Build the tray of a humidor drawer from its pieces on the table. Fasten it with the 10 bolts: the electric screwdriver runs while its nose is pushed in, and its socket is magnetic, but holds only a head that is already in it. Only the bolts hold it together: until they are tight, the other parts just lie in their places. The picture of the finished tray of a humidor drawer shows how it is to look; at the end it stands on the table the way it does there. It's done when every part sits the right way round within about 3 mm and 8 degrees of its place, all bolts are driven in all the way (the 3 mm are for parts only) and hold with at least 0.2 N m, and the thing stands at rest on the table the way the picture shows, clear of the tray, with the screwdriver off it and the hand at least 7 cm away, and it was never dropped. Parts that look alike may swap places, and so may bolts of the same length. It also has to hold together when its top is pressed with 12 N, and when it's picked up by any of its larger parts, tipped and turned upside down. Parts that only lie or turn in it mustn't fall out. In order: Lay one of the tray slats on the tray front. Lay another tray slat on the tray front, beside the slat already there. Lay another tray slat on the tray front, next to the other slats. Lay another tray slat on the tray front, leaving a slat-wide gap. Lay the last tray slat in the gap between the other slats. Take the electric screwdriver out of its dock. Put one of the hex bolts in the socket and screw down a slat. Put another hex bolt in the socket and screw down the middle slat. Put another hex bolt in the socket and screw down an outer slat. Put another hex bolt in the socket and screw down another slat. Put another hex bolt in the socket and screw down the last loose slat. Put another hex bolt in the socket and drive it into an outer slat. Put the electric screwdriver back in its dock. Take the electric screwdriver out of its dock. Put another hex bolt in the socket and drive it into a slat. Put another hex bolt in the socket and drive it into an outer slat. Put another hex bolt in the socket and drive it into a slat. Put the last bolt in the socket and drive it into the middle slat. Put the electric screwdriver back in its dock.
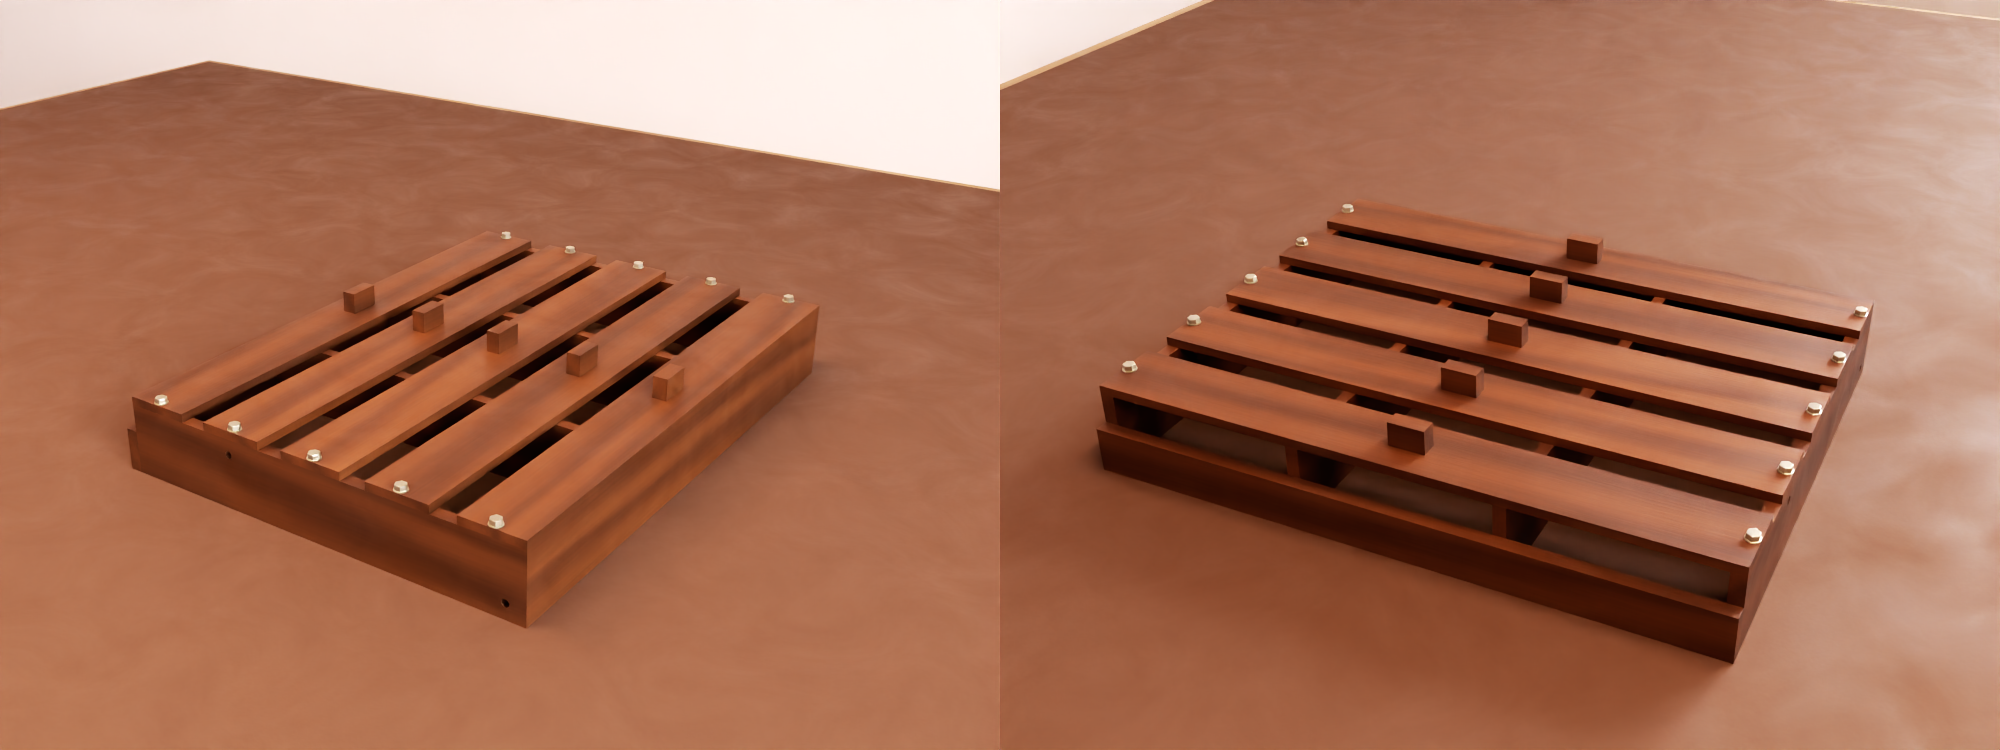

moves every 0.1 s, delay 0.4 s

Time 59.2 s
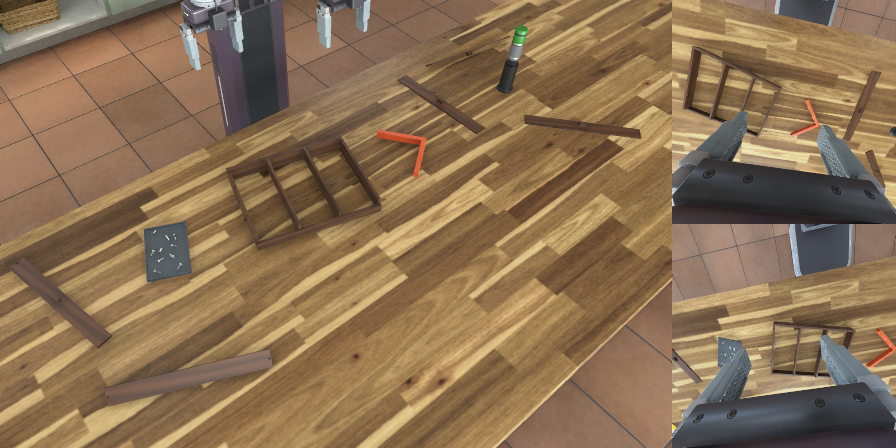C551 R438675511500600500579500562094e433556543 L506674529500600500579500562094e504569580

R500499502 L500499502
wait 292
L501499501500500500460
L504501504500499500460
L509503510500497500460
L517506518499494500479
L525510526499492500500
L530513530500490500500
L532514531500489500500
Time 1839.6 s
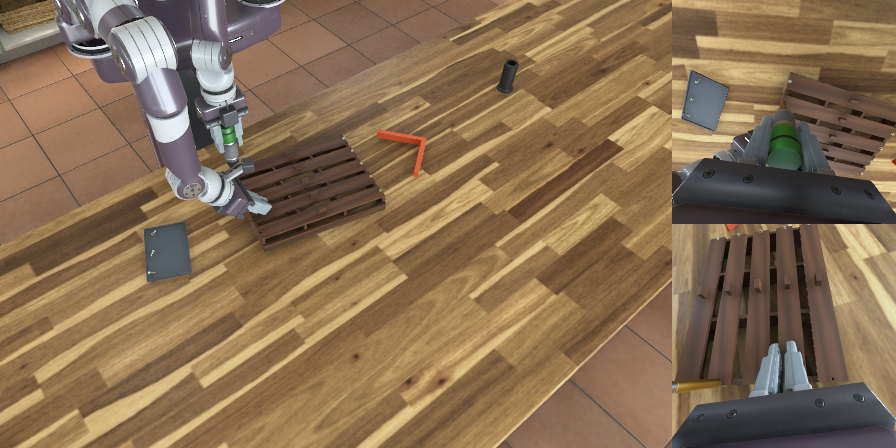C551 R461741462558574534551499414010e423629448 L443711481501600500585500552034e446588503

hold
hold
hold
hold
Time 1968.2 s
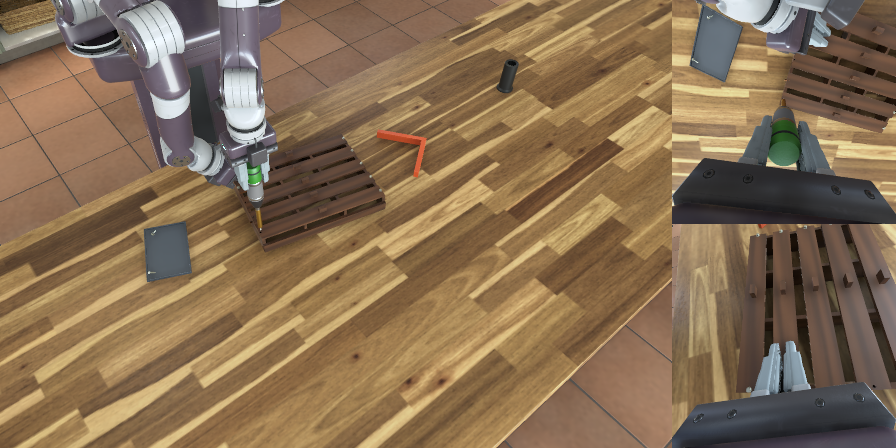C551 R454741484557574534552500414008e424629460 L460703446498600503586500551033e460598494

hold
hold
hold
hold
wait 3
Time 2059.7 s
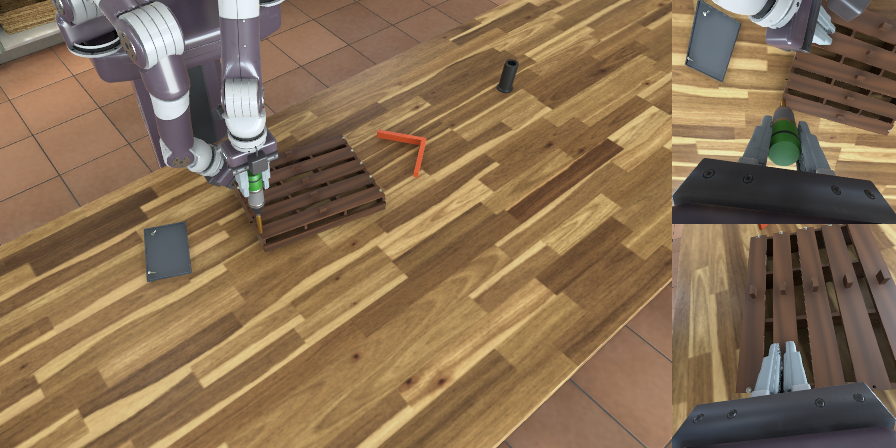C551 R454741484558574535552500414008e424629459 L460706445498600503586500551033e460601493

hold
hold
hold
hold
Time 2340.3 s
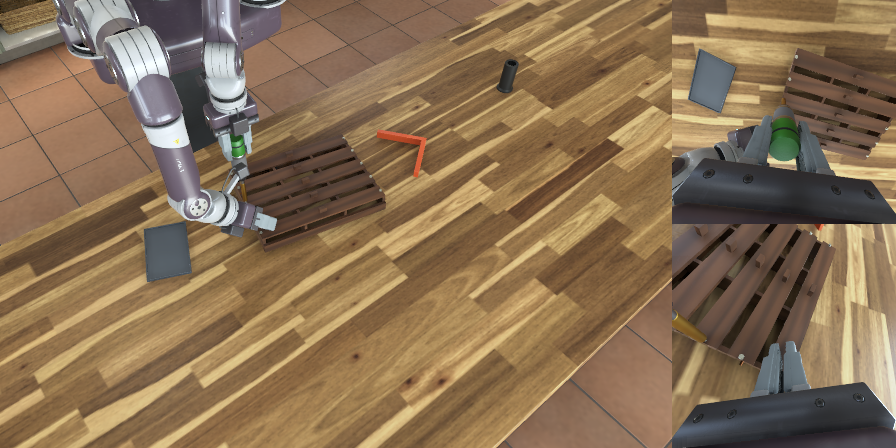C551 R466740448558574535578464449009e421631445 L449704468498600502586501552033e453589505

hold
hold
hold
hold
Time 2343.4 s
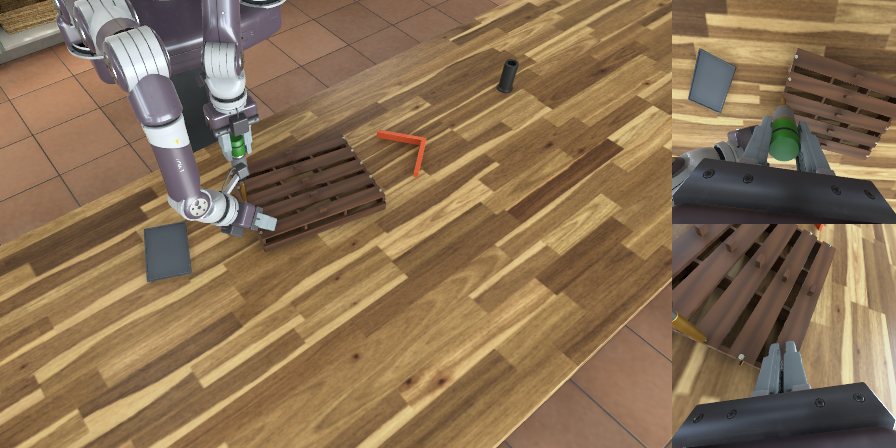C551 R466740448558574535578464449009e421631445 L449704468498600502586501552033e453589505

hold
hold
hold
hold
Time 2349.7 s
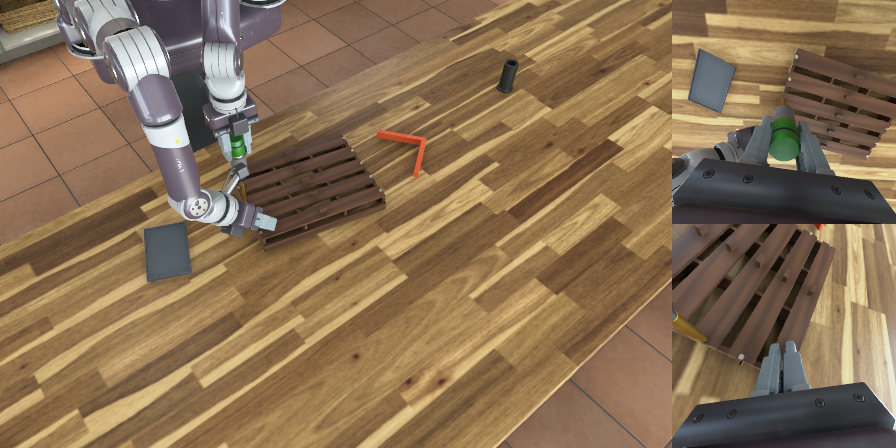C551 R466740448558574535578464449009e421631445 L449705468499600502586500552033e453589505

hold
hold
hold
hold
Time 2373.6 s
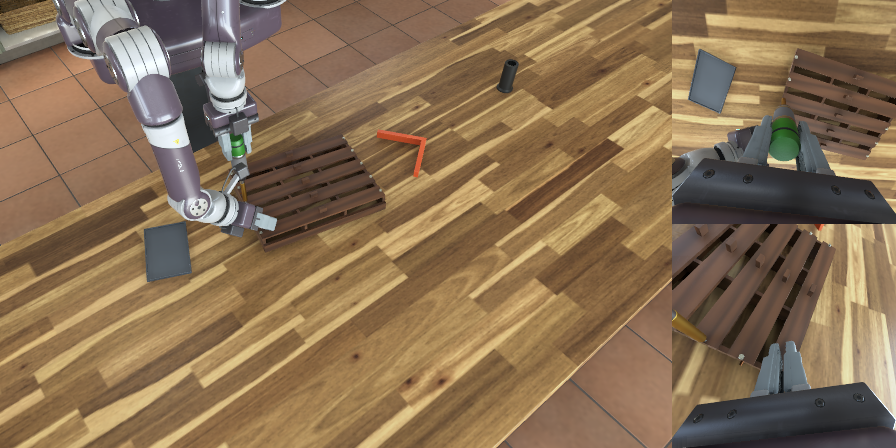C551 R466740448558574535578464449009e421631445 L449705468498600501586501552033e453589505

hold
hold
hold
hold
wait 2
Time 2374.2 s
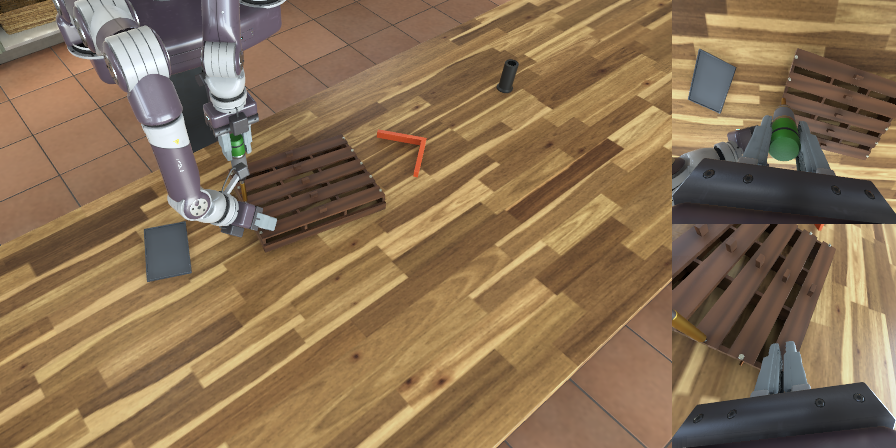C551 R466740448558574535578464449009e421631445 L449705468498600501586501552033e453589505

hold
hold
hold
hold
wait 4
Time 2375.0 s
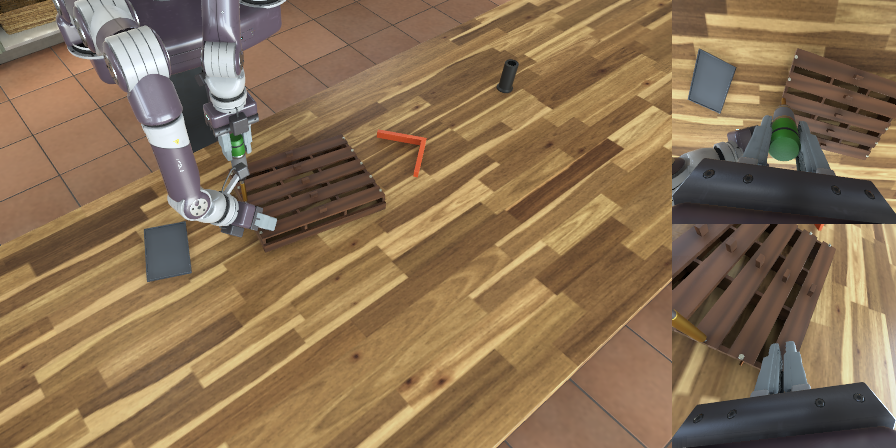C551 R466740448558574535578464449009e421631445 L449705468498600501586501552033e453589505

hold
hold
hold
hold
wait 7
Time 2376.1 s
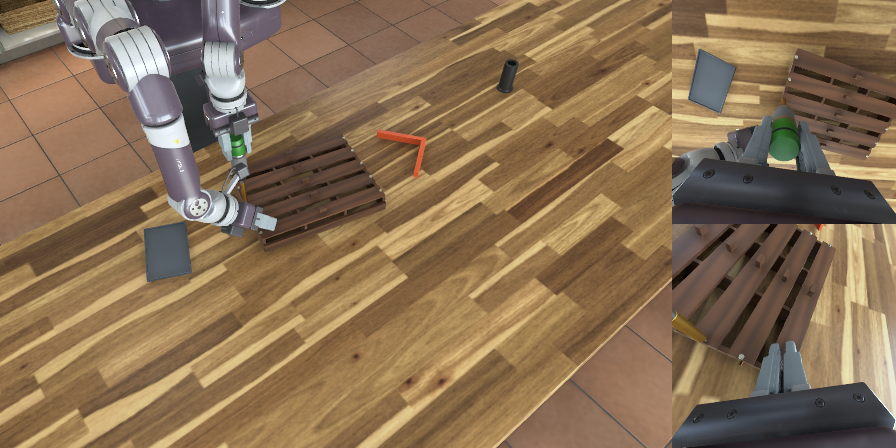C551 R466740448558574535578464449009e421631445 L449705468498600501586501552033e453589505

hold
hold
hold
hold
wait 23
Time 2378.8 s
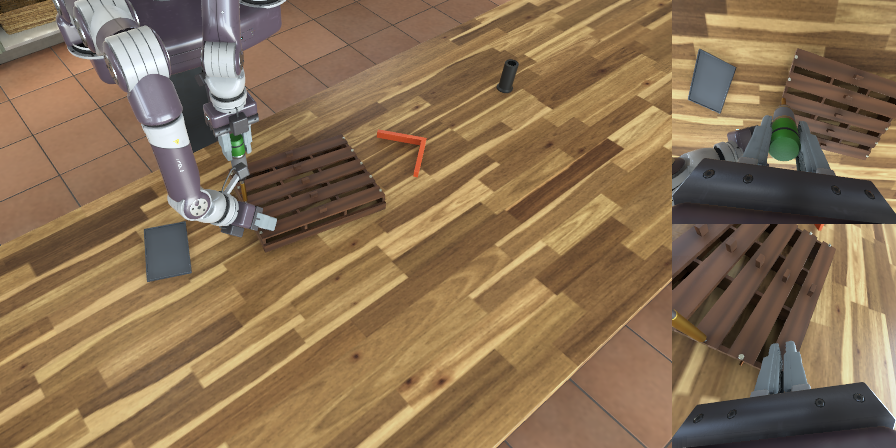C551 R466740448558574535578464449009e421631445 L449705468498600501586501552033e453589505

hold
hold
hold
hold
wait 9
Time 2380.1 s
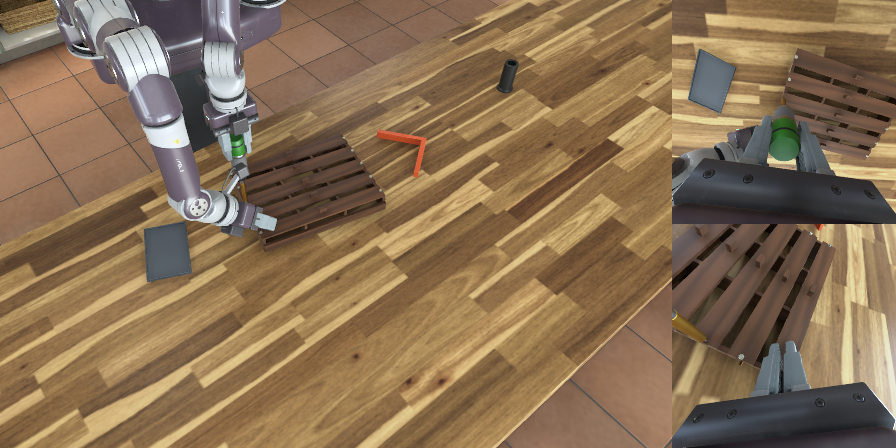C551 R466740448558574535578464449009e421631445 L449705468498600501586501552033e453589505

hold
hold
hold
hold
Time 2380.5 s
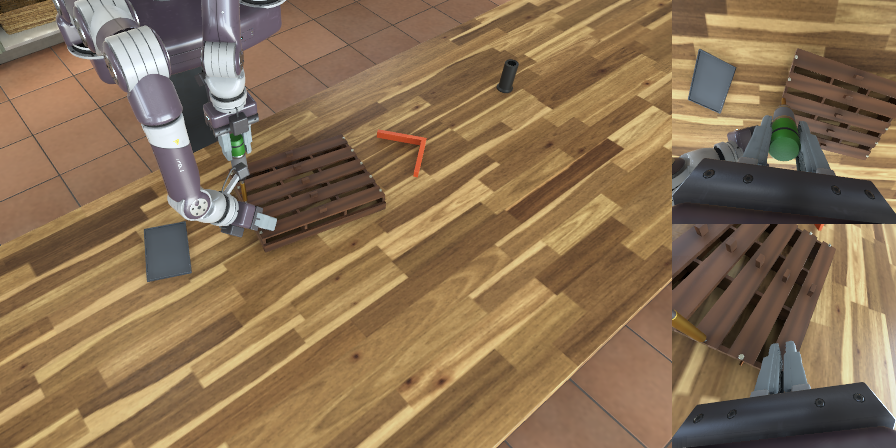C551 R466740448558574535578464449009e421631445 L449705468498600501586501552033e453589505

hold
hold
hold
hold
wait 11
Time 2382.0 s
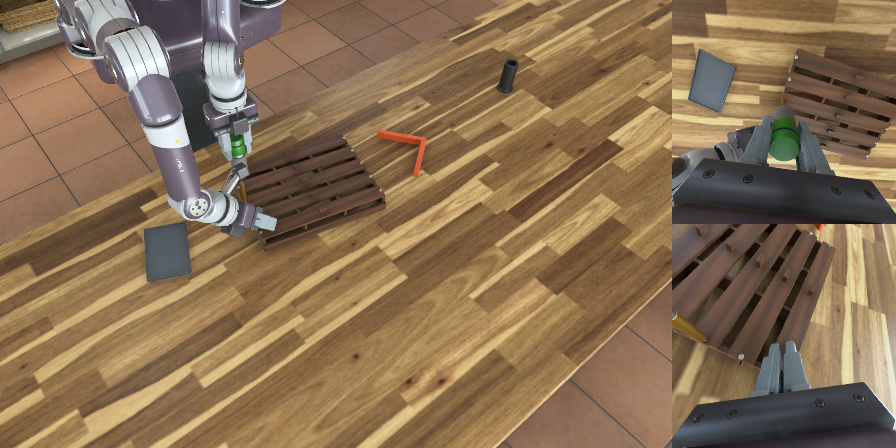C551 R466740448558574535578464449009e421631445 L449705468498600501586501552033e453589505

hold
hold
hold
hold
hold
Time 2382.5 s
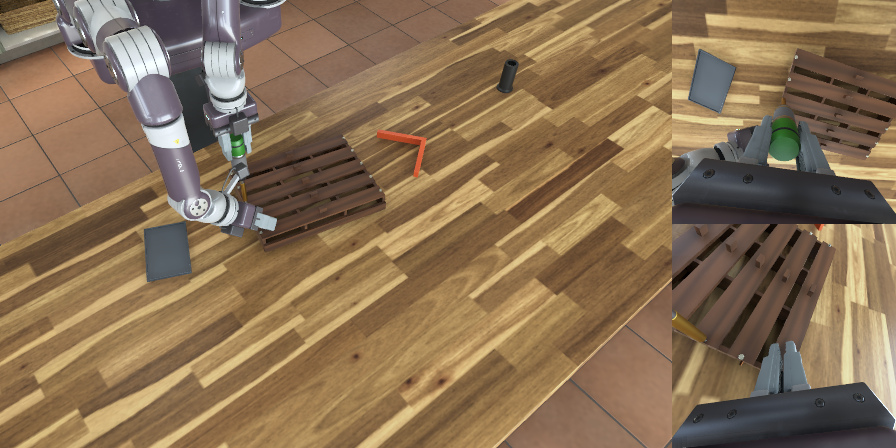C551 R466740448558574535578464449009e421631445 L449705468498600501585501552033e453589505

hold
hold
hold
hold
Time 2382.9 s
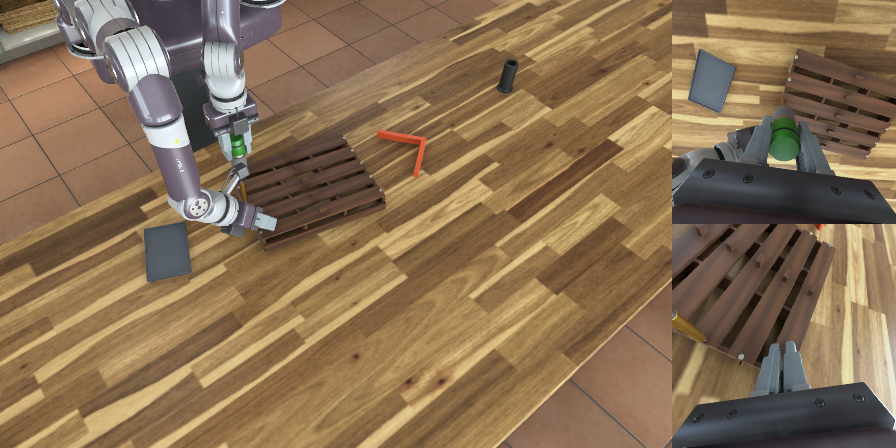C551 R466740448558574535578464449009e421631445 L449705468498600501586501552033e453589505

hold
hold
hold
hold
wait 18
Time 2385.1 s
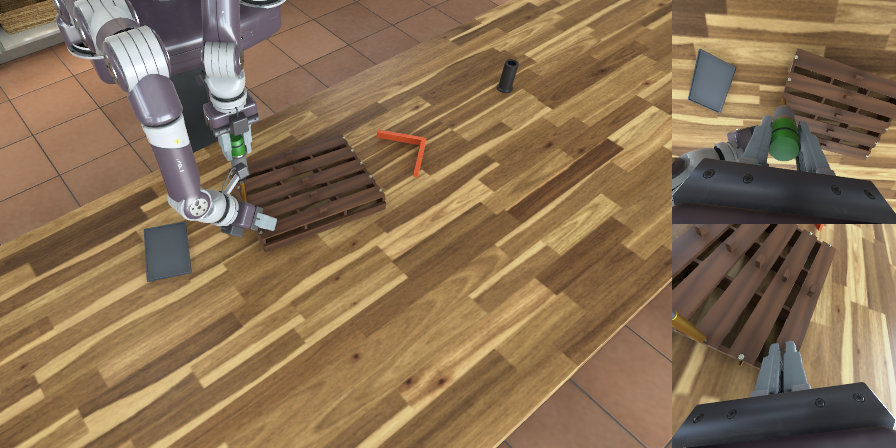C551 R466740448558574535578464449009e421631445 L449705468498600501586501552033e453589505

hold
hold
hold
hold
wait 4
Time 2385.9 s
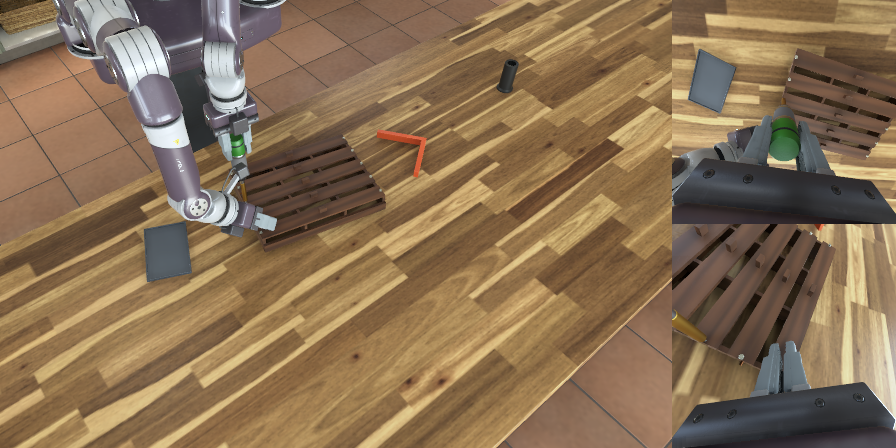C551 R466740448558574535578464449009e421631445 L449705468498600501586501552033e453589505

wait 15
R500503501
L499499502
L499500502
hold
hold
L500499503
hold
hold
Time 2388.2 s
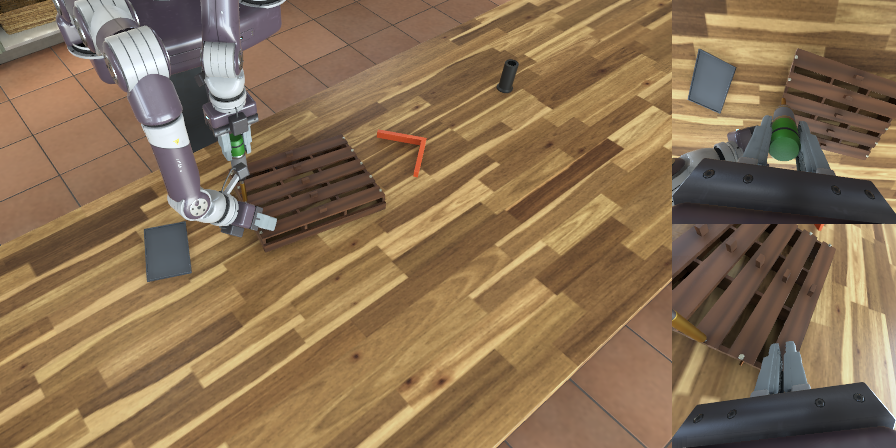C551 R466740448558574535578463449008e421631445 L449705468499600501585500552033e453589505

hold
hold
hold
hold
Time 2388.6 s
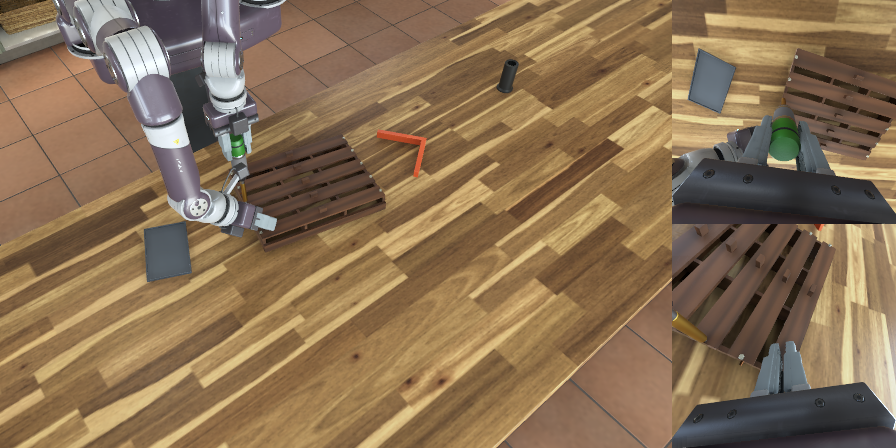C551 R466740448558574535578464449008e421631445 L449705469499600501586501552033e453589505

hold
hold
hold
hold
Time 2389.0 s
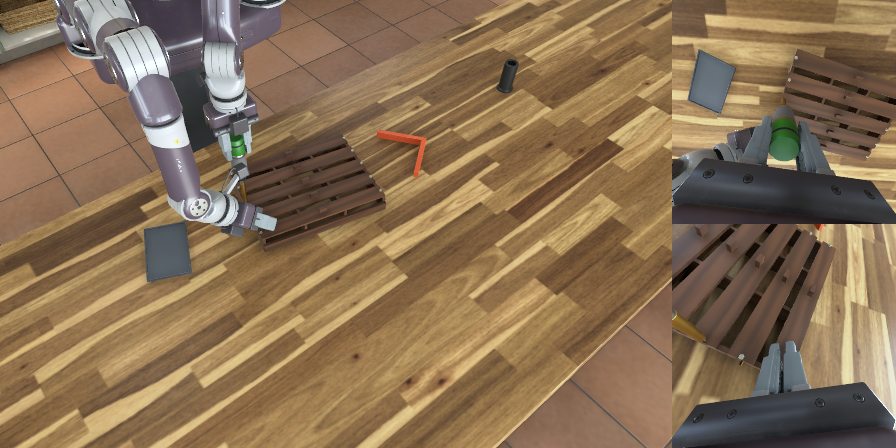C551 R466740448558574535578464449008e421631445 L449705469498600501586501552033e453589505

hold
hold
hold
hold
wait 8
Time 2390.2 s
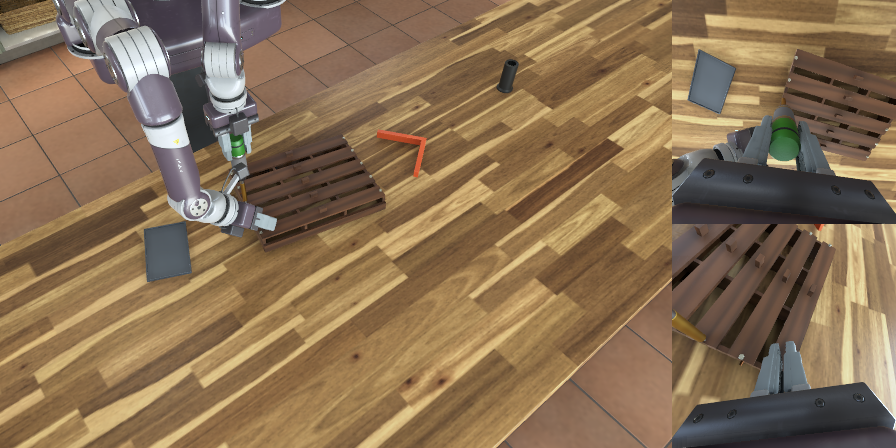C551 R466740448558574535578464449008e421631445 L449705469498600501586501552033e453589505

hold
hold
hold
hold
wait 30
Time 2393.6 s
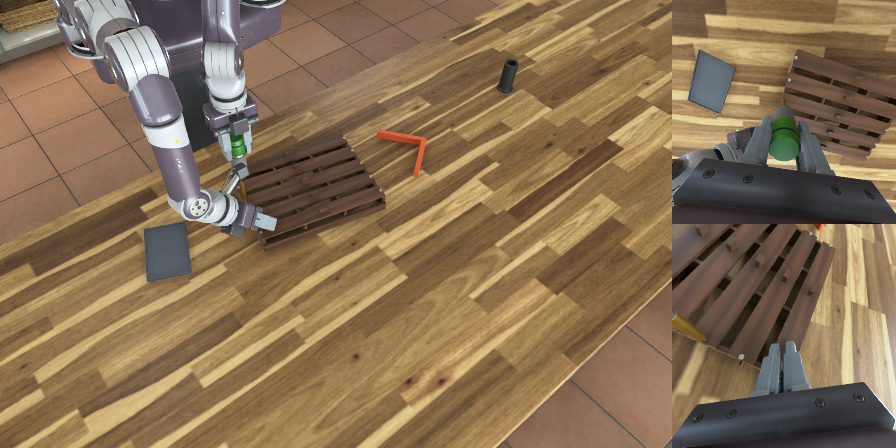C551 R466740448558574535578464449008e421631445 L449705469498600501586501552033e453589505

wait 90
L500499501
hold
L500499500
L500499500
hold
hold
L500498500
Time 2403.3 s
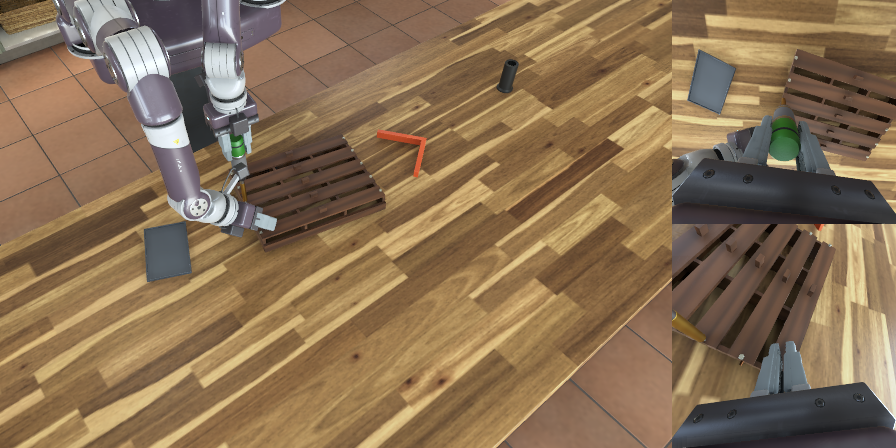C551 R466740448558574535578464449008e421631445 L449705468498600502585501552033e453589505

hold
hold
L500499501
hold
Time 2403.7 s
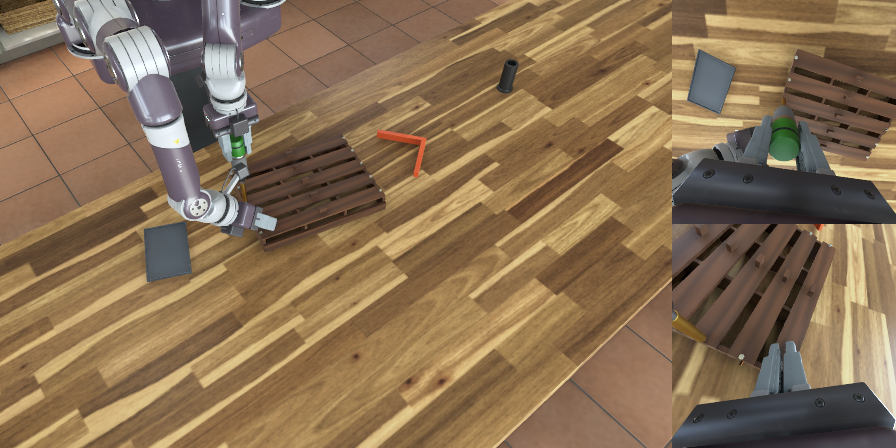C551 R466740448558574535578464449008e421631445 L449705468498600502585500552033e453589504

hold
hold
hold
hold
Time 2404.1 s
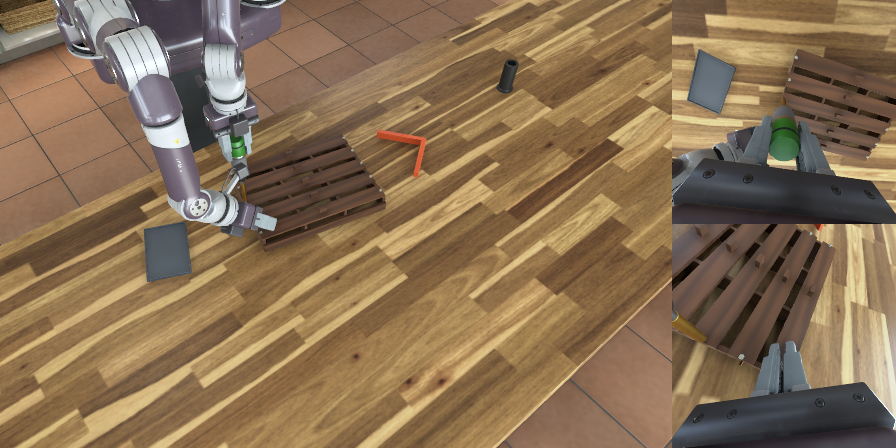C551 R466740448558574535578464449008e421631445 L449705468498600503585500552033e453589504

hold
hold
hold
hold
hold
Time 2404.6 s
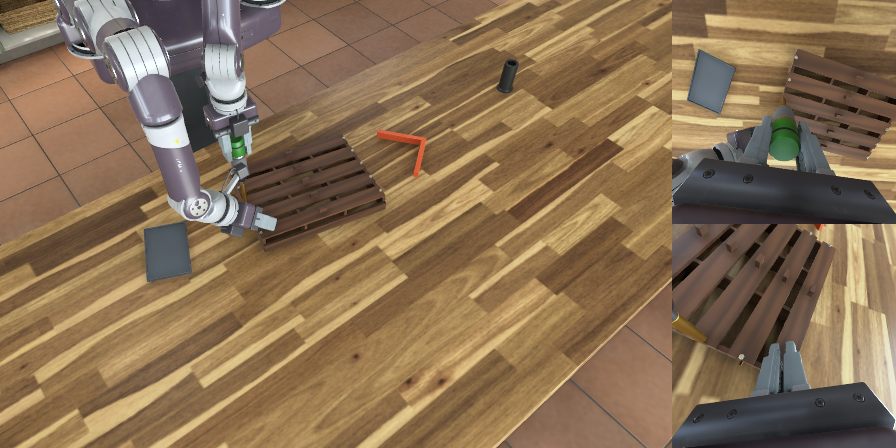C551 R466740448558574535578464449008e421631445 L449705468498600502585500552033e453589504

hold
hold
hold
hold
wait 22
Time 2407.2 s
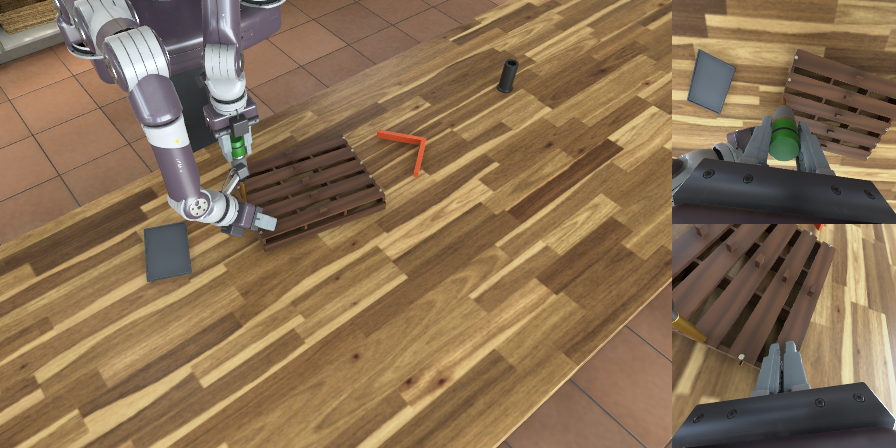C551 R466740448558574535578464449008e421631445 L449705468498600503586500552033e453589504

hold
hold
hold
hold
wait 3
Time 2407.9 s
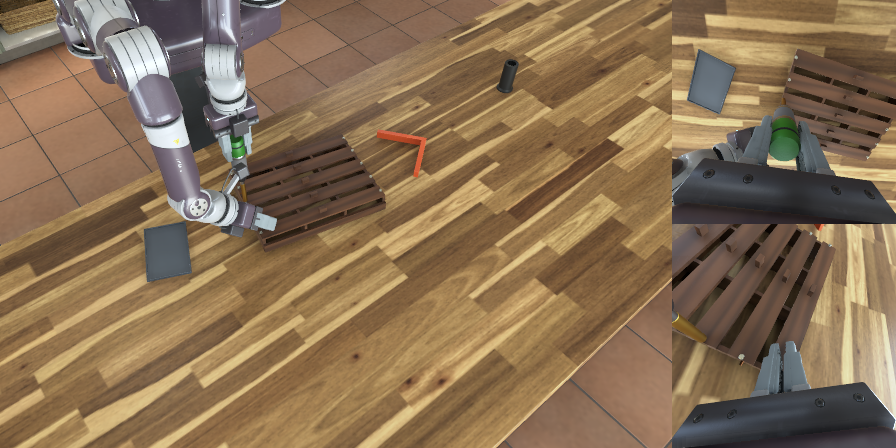C551 R466740448558574535578464449008e421631445 L449705468498600503585500552033e453589504

hold
hold
hold
hold
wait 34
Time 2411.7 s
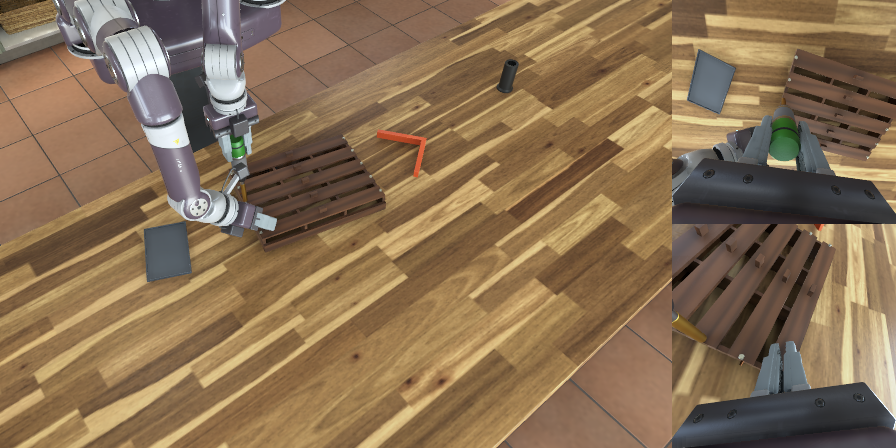C551 R466740448558574535578463449008e421631445 L449705468498600502585500552033e453589504

hold
hold
hold
hold
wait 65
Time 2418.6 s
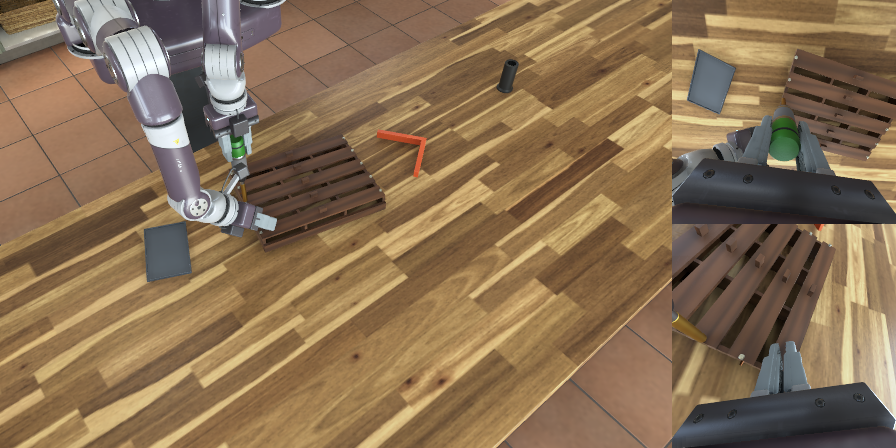C551 R466740448558574535578463449008e421631445 L449705468498600502585500552033e453589504

L500499501
R499503501 L500500501
L500502502
hold
L500502501
hold
L499502501
L499502501
hold
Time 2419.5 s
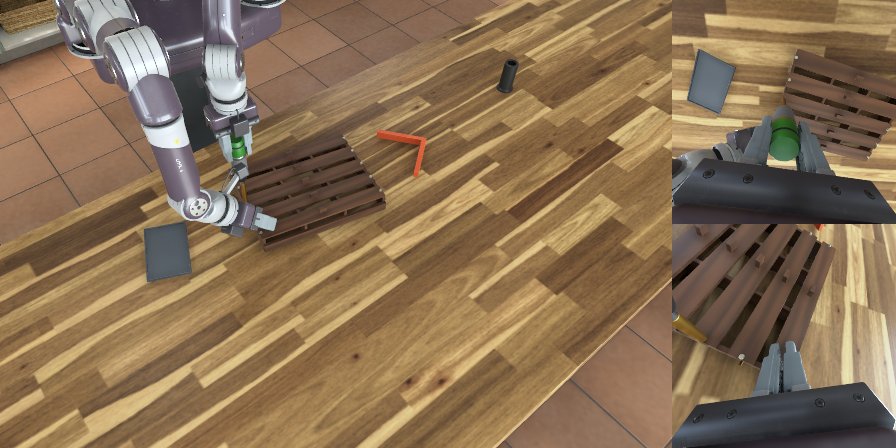C551 R466740448558574535578463449008e421631445 L449705468498600502585501552033e453590504

L500502501
hold
hold
hold
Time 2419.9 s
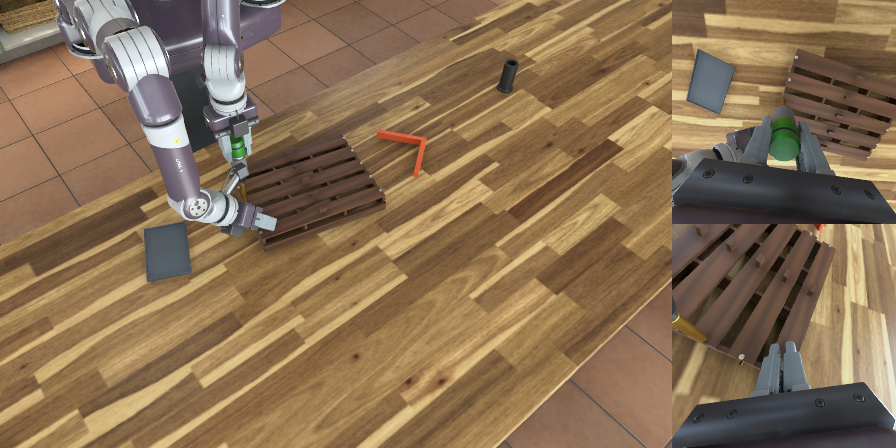C551 R466740448558574535578463449008e421631445 L449705468498600503586500552033e453590504

hold
L500502501
hold
hold
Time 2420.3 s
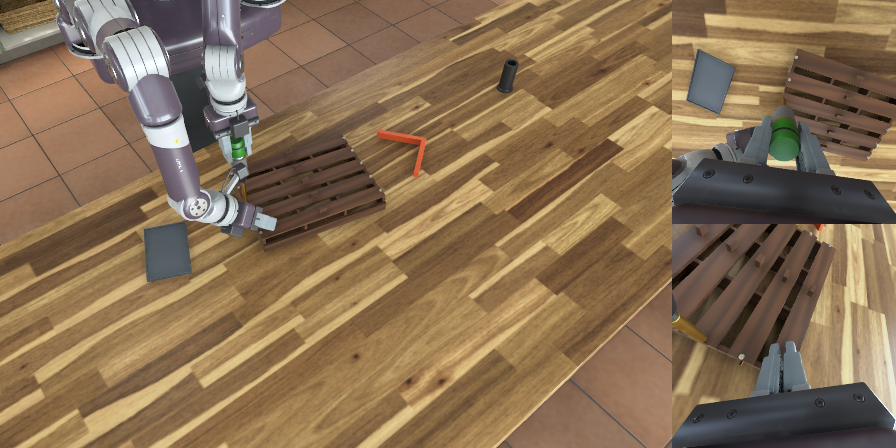C551 R466740448558574535578463449008e421631445 L449706468498600503585500552033e453590504

hold
hold
L499503501
hold
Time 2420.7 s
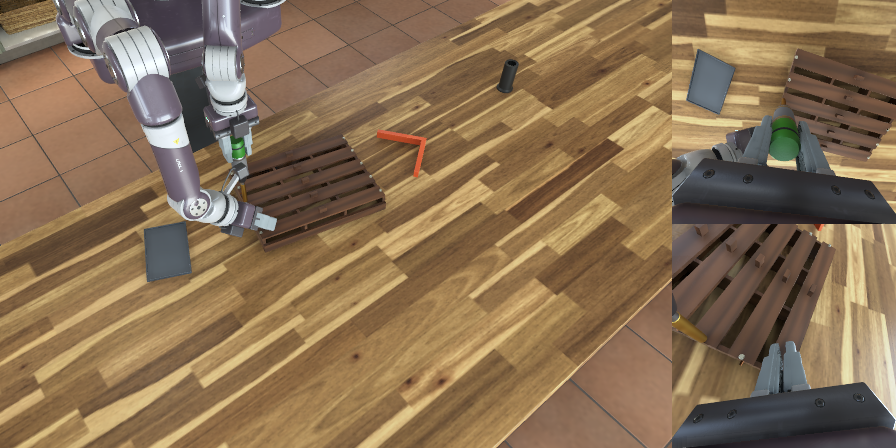C551 R466740448558574535578463449008e421631445 L449706468498600503585500552033e453590504

L500502501
hold
L500502502
hold
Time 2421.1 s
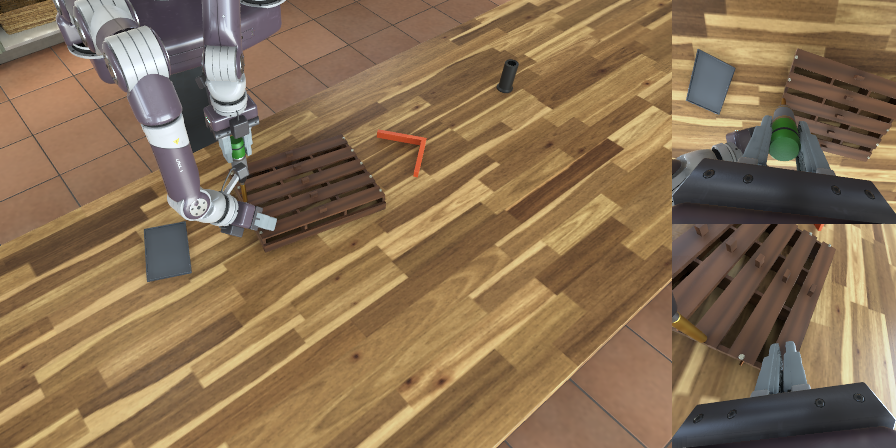C551 R466740448558574535578463449008e421631445 L449706468498600503585500552033e453590504

hold
hold
hold
hold
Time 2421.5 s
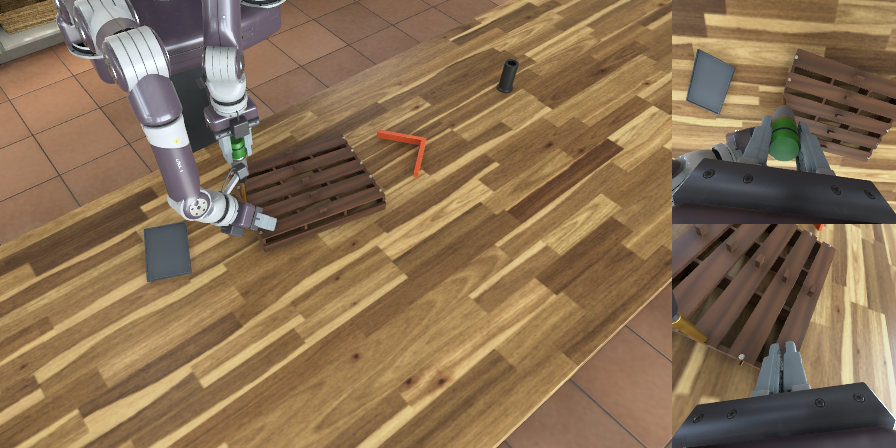C551 R466740448558574535578463449008e421631445 L449706468498600503585500552033e453590504

hold
hold
L500502501
hold
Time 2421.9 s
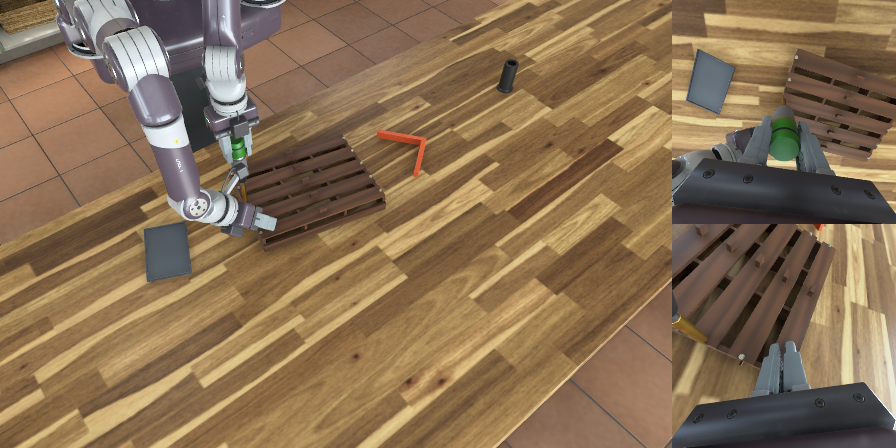C551 R466740448558574535578463449008e421631445 L449706468498600502585500552033e453590504

hold
L500502502
hold
hold
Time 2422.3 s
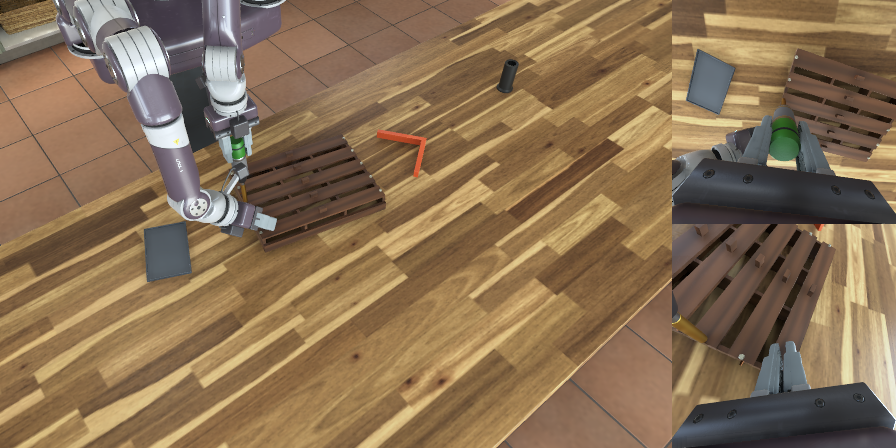C551 R466740448558574535578463449008e421631445 L449706468498600503585500552033e453590504

hold
hold
hold
hold
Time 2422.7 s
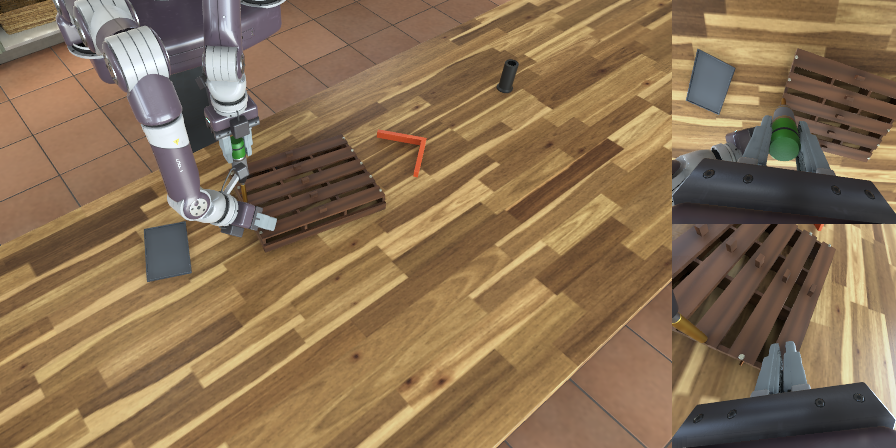C551 R466740448558574535578463449008e421631445 L449706468498600502585501552033e453590504

hold
hold
hold
hold
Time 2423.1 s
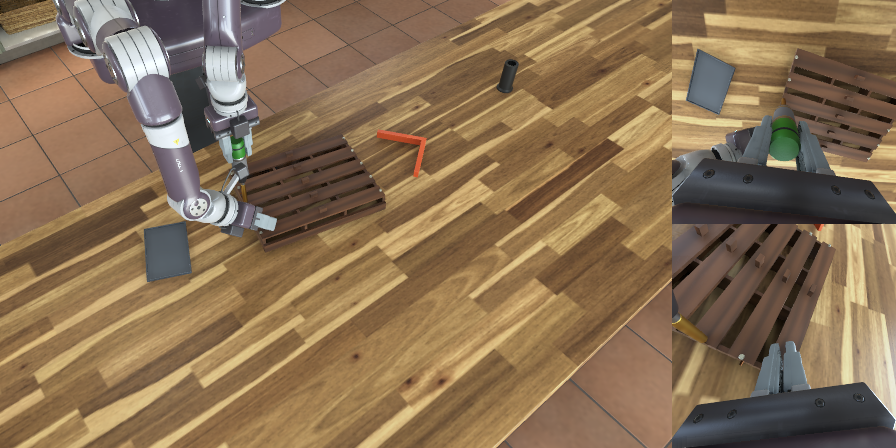C551 R466740448558574535578463449008e421631445 L449706468498600502585501552033e453590504

hold
hold
hold
hold
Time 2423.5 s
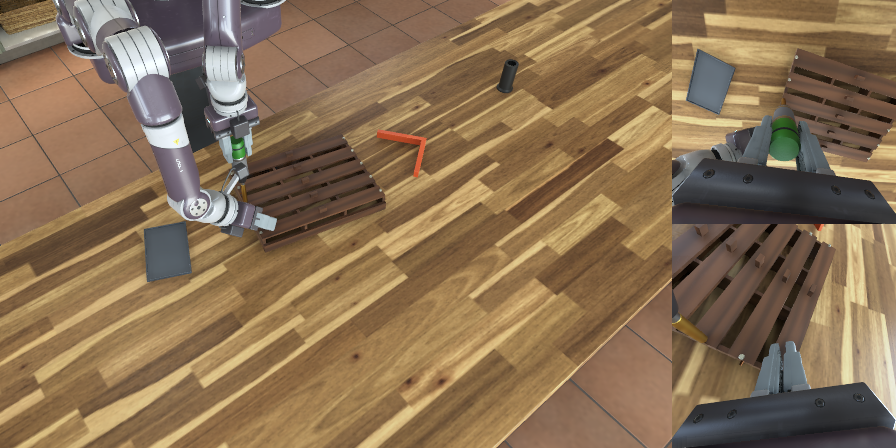C551 R466740448558574535578463449008e421631445 L449706468498600502585501552033e453590504

hold
hold
hold
hold
